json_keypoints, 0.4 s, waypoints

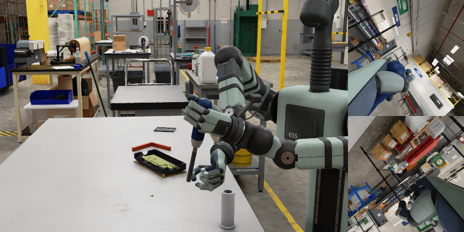R 632 27 202, 96 -24 -16, 20 95 -25, 4, tips 14 28 90, 15 52 91, 6 37 62, -8 34 55. L 692 64 421, 39 -81 43, -87 -47 -11, 0, tips 30 -53 87, 16 -30 65, 5 -27 63, -7 -23 60. Base. Camera 1279 765 589, -61 -76 -22, -78 62 -1
{"right": {"points": [516.9, 56.6, 221.9, 629.3, 16.2, 205.4, 634.0, 38.7, 199.5], "thumb": [14.2, 27.8, 90.4], "index": [15.2, 51.6, 91.5], "middle": [5.6, 36.7, 61.9], "ring": [-8.4, 33.8, 55.3]}, "left": {"points": [645.6, 161.9, 369.3, 683.3, 59.4, 420.0, 700.8, 68.9, 422.2], "thumb": [30.5, -52.9, 86.8], "index": [16.4, -29.6, 65.4], "middle": [4.6, -27.1, 63.0], "ring": [-7.3, -23.1, 59.5]}, "base": [0.0, 0.0, 0.000]}

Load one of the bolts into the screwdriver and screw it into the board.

{"right": {"points": [529.0, 59.1, 248.1, 616.1, -9.7, 200.6, 627.8, 13.1, 196.2], "thumb": [14.2, 25.8, 90.4], "index": [14.2, 52.5, 91.5], "middle": [5.6, 36.7, 62.0], "ring": [-8.4, 33.8, 55.4]}, "left": {"points": [645.3, 161.9, 370.4, 683.1, 59.2, 420.6, 700.5, 68.7, 422.9], "thumb": [27.5, -63.0, 80.6], "index": [16.8, -36.7, 42.6], "middle": [5.3, -35.6, 41.0], "ring": [-7.9, -36.1, 39.5]}, "base": [-0.1, -0.1, 0.000]}
